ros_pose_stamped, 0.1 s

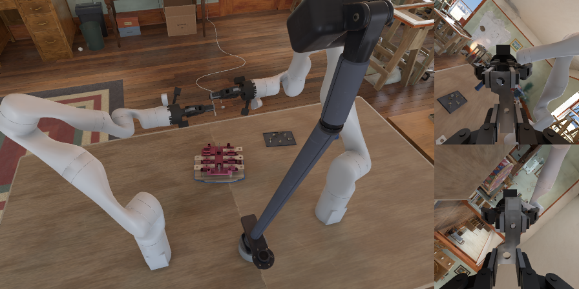R 453 13 357, 0 100 0, -70 0 71, 23. L 417 56 331, 0 -100 0, -70 0 71, 19. Camera -408 223 989, 68 -17 -71, -25 -97 -1
right_pose: {position: {x: 0.4535, y: 0.0127, z: 0.3566}, orientation: {x: -0.270, y: 0.655, z: 0.653, w: 0.268}}
right_gripper: {position: 0.0233}
left_pose: {position: {x: 0.4167, y: 0.0556, z: 0.3310}, orientation: {x: 0.653, y: -0.268, z: 0.270, w: 0.655}}
left_gripper: {position: 0.0188}

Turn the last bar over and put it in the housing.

right_pose: {position: {x: 0.4534, y: 0.0124, z: 0.3563}, orientation: {x: -0.270, y: 0.655, z: 0.653, w: 0.268}}
right_gripper: {position: 0.0184}
left_pose: {position: {x: 0.4167, y: 0.0555, z: 0.3312}, orientation: {x: 0.653, y: -0.267, z: 0.270, w: 0.656}}
left_gripper: {position: 0.0340}
